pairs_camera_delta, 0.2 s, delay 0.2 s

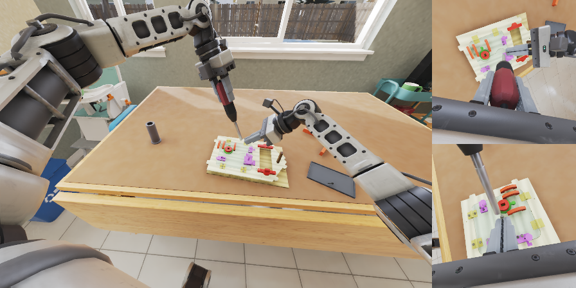R 123 -14 551, -67 37 64, 33 -63 70, 2. L 32 -149 462, 38 76 52, 65 18 -74, 34. Base. Head 20 42. Camera 459, 0 -74 -67

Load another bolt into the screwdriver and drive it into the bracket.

R: position x=-1 y=+11 z=+19 rotation rx=+0.3 ry=+0.3 rz=+0.1 grip=-2 | L: position x=-14 y=+0 z=+21 rotation rx=-2.0 ry=+3.7 rz=-4.1 grip=-34 | base forward=+0 left=+0 turn_left=+0.0
